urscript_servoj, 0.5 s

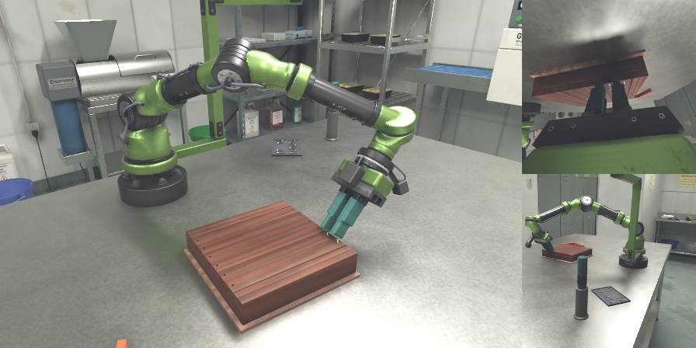R joints -13 64 37 61 -101 123 106, 470 149 61, -7 -63 -77, 99 -13 2, 16. Camera 847 -312 432, -72 56 -41, 62 78 -2
servoj([-0.2240, 1.1097, 0.6490, 1.0590, -1.7648, 2.1446, 1.8543])
rq_move(212)

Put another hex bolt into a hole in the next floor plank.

rq_move(225)
